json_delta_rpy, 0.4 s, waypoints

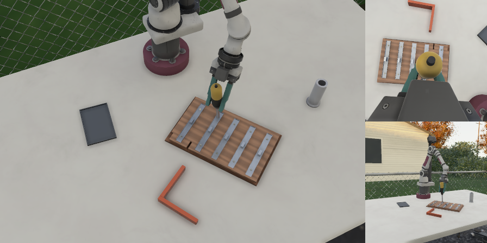R 355 11 141, 24 -34 -91, -81 -58 1, 33. Camera 942 -368 1071, -51 23 -83, 42 91 0

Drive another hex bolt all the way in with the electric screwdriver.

{"arm": {"position": {"x": 9.6, "y": -13.7, "z": -6.5}, "rotation": {"roll": 6.9, "pitch": 4.5, "yaw": 0.2}, "grip": 0.00}}
